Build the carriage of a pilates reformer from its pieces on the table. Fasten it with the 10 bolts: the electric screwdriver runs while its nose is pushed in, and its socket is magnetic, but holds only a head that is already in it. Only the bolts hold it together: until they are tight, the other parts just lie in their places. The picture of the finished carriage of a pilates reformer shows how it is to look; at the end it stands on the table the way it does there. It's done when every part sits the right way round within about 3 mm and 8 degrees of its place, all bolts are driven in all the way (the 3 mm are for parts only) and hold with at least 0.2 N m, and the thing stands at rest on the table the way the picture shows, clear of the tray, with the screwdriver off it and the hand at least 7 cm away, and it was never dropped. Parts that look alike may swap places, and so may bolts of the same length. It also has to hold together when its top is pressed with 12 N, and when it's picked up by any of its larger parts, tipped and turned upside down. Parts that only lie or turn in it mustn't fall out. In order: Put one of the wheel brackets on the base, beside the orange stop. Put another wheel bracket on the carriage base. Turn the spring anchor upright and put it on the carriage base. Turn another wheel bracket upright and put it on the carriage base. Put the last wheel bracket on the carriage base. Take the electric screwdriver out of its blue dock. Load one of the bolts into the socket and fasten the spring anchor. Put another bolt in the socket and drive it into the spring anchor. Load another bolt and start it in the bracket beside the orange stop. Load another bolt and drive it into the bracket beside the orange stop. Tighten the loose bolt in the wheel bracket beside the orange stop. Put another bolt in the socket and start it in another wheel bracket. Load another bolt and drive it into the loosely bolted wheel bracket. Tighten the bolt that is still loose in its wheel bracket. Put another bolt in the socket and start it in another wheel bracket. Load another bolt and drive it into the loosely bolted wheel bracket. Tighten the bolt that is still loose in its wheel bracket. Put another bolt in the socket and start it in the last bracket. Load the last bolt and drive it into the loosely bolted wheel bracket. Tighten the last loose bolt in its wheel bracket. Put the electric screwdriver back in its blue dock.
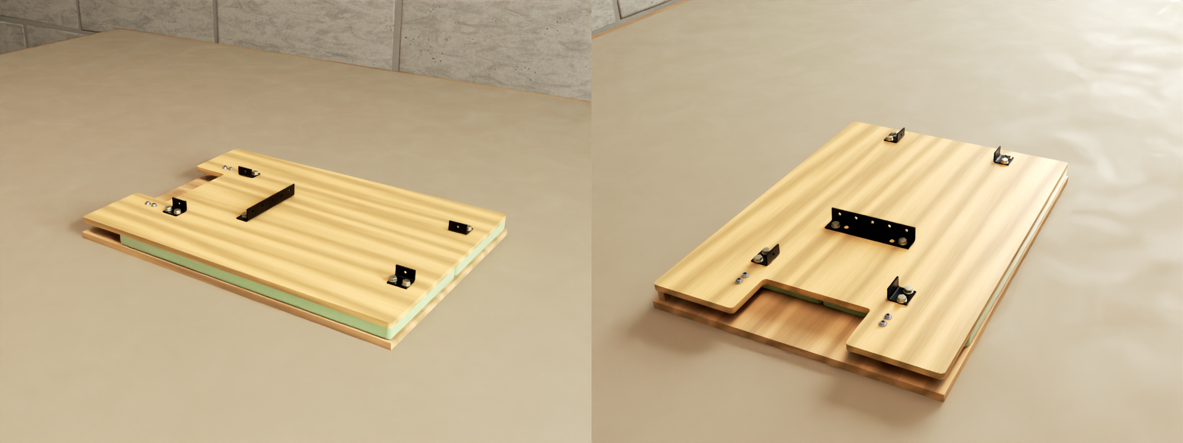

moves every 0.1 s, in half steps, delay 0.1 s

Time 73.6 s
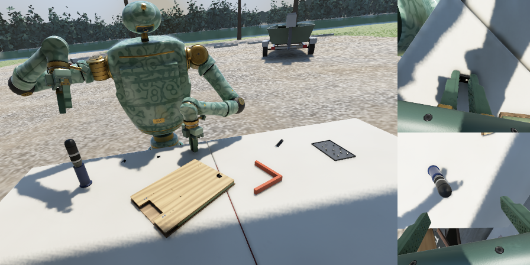C526 R378555426508590457571464439110e314536471 L484632473501600502561501421015e541593516

L501478495500506500500
L502474487500516500500
L503474475501530502500e499490475
L507480461501544502500
L510486452500556500500e498484466
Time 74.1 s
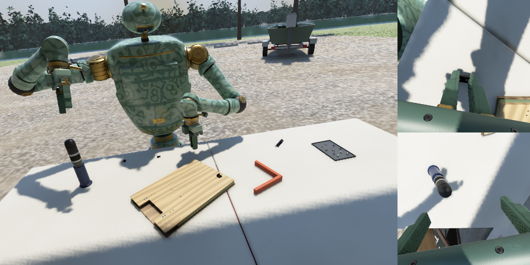C526 R378555426508590457571464439110e314536471 L485626469500600502546502411015e542590511

L511488444499562498500
L510490443499566498500
L507492442498568501500
L509492441498568501500e486488469
L510492440497568499500
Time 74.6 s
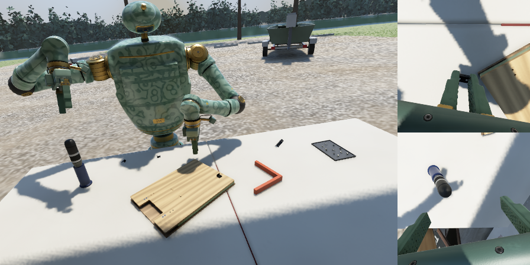C526 R378555426508590457571464439110e314536471 L487624454501600502487502401015e539588502

L511492442497566499500
L509492445498564501500
L508492451500556500500e486488473
L507492461499546498500
L503494475497530499500
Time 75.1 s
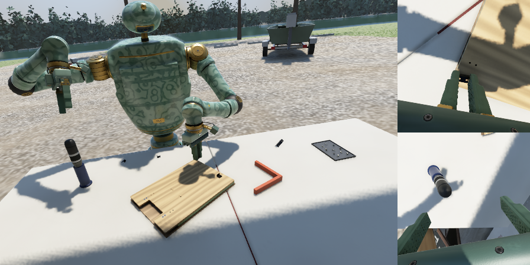C526 R378555426508590457571464439110e314536471 L489622439502600501435502424015e534585494

L503496486498518501500
hold
hold
L500500500
hold
hold
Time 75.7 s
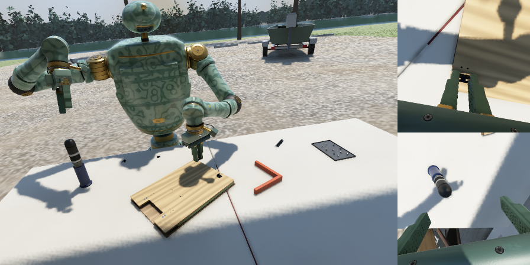C526 R378555426508590457571464439110e314536471 L490622436501600500426501432015e532584492

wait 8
L502504499
L502510496
L503516493499500498500
L505520492
L506520494
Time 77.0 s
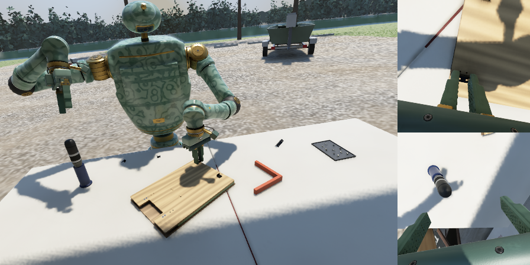C526 R378555426508590457571464439110e314536471 L490624435502600500427501432015e531586492

L505516497
L503510501
L501504502
L500502500
hold
hold
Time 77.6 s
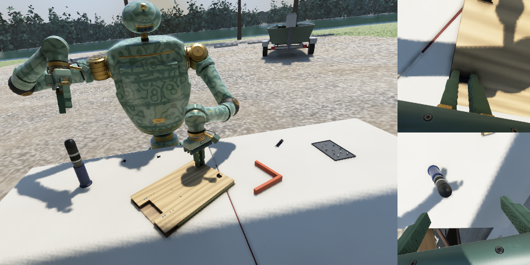C526 R378555426508590457571464439110e314536471 L491628434502600499427501432015e530588494

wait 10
L500502500500500500514
L500502500500500500510
hold
hold
hold
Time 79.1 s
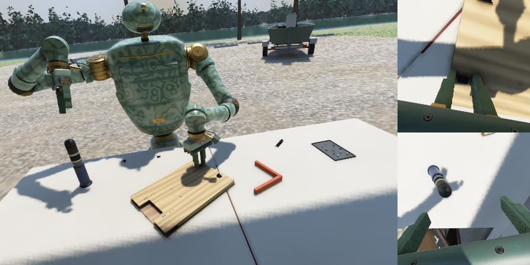C526 R378555426508590457571464439110e314536471 L491628434502600499427501432025e530588494

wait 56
L501494502
L500488500
L500478500
L501470502
L503464501
